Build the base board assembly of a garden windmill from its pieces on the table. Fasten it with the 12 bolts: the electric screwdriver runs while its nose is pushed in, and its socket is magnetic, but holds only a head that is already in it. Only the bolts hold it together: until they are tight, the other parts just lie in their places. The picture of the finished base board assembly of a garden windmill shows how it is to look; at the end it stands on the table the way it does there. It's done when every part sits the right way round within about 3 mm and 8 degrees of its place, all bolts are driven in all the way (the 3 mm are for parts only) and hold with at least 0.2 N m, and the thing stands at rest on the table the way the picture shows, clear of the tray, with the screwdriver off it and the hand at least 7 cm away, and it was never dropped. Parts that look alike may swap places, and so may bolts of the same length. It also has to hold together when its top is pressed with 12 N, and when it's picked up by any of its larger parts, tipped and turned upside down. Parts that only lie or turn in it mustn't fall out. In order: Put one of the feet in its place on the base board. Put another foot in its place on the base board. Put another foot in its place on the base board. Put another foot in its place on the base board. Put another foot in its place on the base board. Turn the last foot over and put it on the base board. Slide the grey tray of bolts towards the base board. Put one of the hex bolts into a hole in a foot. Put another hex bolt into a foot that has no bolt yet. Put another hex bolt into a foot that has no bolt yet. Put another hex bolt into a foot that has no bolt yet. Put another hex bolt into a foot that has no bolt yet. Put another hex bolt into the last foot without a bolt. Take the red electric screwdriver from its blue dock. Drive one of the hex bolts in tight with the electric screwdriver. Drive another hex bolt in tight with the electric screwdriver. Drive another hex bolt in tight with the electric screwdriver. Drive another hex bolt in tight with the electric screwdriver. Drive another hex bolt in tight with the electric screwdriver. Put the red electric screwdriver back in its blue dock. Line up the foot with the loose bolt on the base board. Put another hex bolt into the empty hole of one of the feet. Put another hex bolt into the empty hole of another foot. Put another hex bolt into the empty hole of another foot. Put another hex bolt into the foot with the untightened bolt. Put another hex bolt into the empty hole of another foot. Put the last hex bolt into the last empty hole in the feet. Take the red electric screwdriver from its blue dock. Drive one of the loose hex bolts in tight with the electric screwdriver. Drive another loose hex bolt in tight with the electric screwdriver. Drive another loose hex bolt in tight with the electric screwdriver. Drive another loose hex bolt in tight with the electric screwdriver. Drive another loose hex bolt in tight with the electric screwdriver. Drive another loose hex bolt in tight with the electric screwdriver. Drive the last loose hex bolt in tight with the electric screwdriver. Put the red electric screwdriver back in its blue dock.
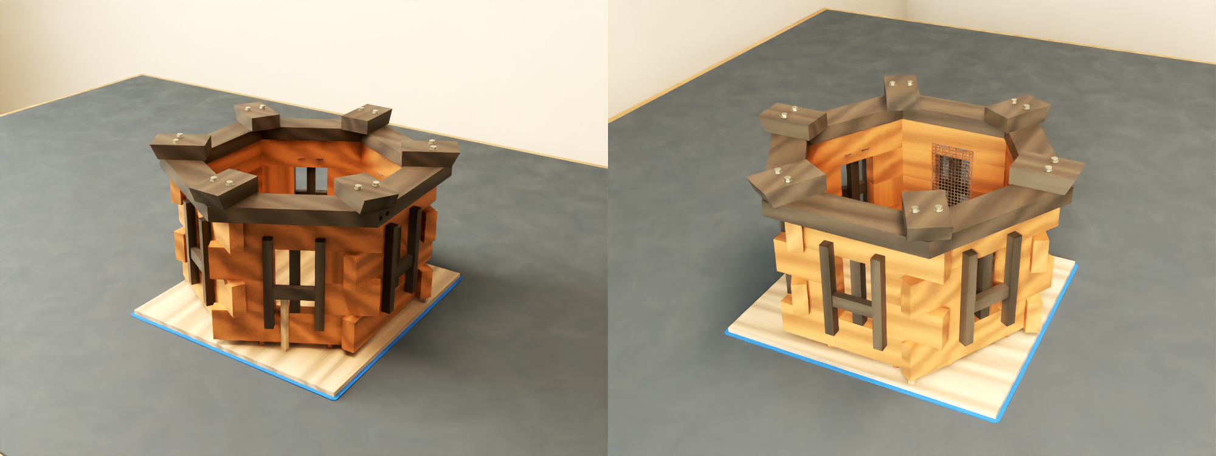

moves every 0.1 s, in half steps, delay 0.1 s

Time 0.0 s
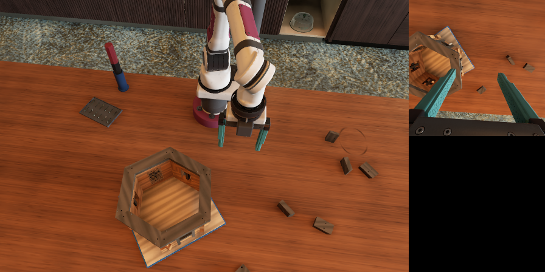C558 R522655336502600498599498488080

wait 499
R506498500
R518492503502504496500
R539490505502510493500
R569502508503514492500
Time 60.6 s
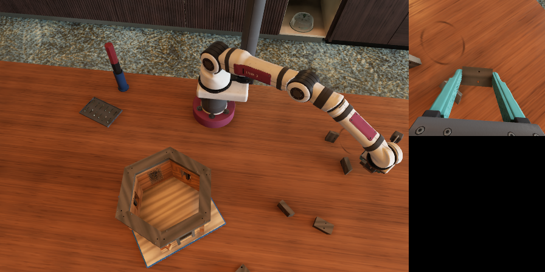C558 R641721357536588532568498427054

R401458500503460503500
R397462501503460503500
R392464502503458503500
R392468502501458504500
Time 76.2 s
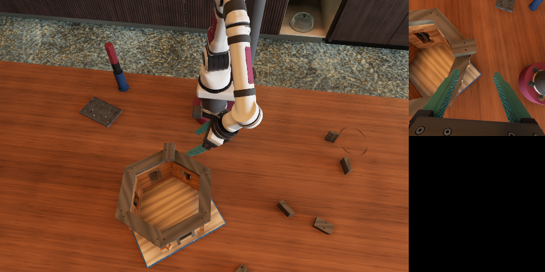C558 R499686359451584524537495593058

R608522519507538502500
R608526519507538502500
R607528518507540502500
R605530519507540502500
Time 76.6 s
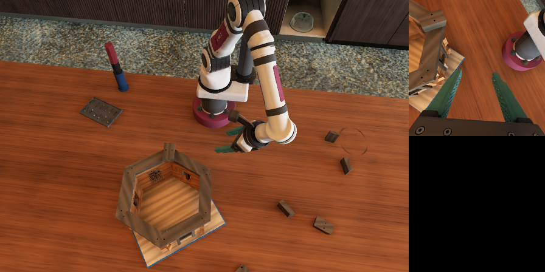C558 R521691362457581540561493579058

R605530519507540502500
R604532518507540502500
R604534518507540502500
R604534518507540502500
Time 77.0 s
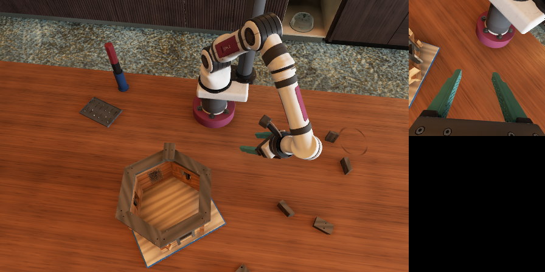C558 R543698365468577554580492559058

R604532518506540500500
R602532516506540500500
R605532516507540502500
R607532518507540502500
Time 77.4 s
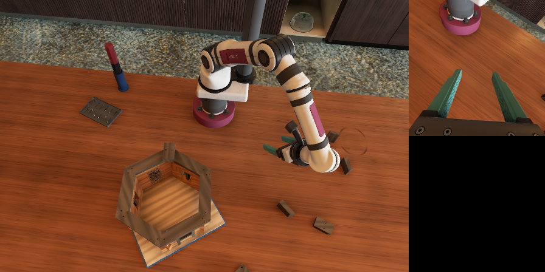C558 R564704368482574565593492535058

R607534518507540502500
R608534519506542500500
R606534520504542502500
R606532520505540503500
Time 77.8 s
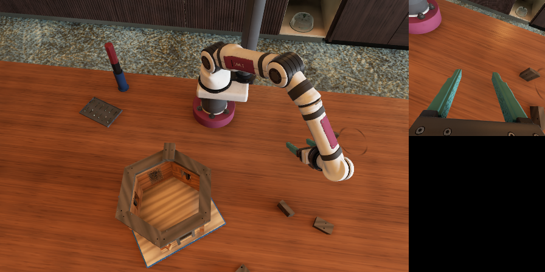C558 R583710371496571571599494511058

R608534522507540502500
R608536522506540500500
R601536523504540502500
R589536525504538502500
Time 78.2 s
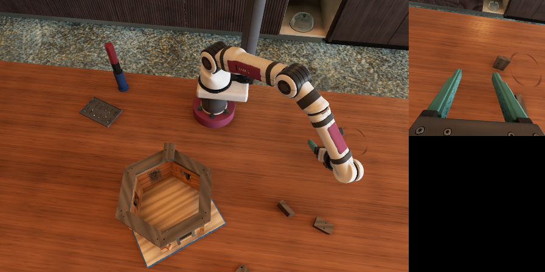C558 R604717376513568573599497485058

R574532526504532502500
R550528523504526502500
R529520517503518500500
hold
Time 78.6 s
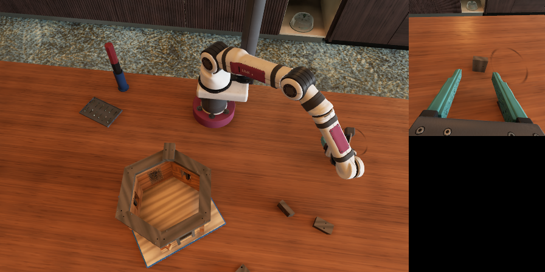C558 R618723381527565571594500465058

R501504501499504499500
hold
hold
R500500500
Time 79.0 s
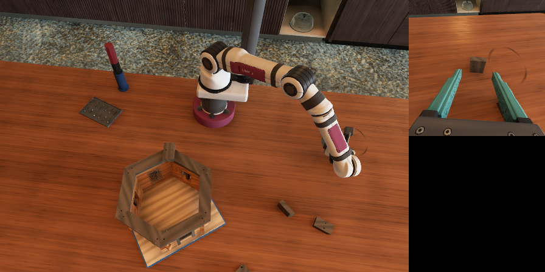C558 R618724381528566570593499463058

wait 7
R503502503
R506512513
R510522526
R511528533
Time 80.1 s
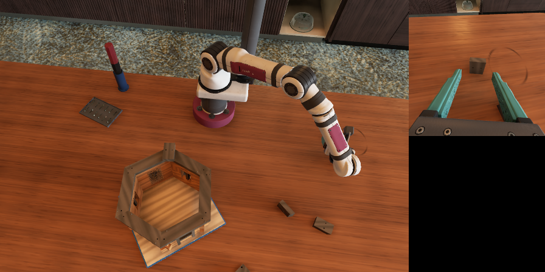C558 R619726383528566570593500463058

R511528530
R508522525
R506514516500500500500
R504508510
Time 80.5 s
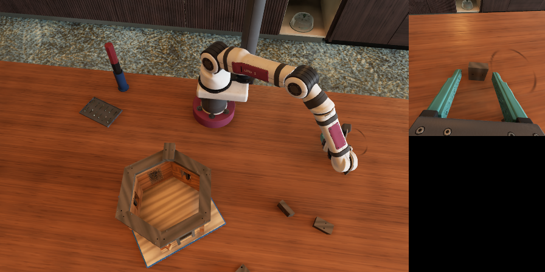C558 R621731390528565570593500463058

R502506506
hold
hold
R500500500500500500460
R500500500500500500460
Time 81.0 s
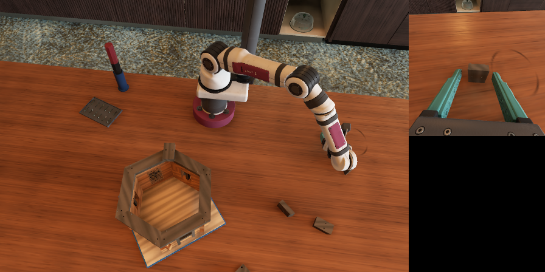C558 R621732390528565570593500463058

R500500500500500500460
R500500500500500500460
R500500500500500500490
R500500500500500500490
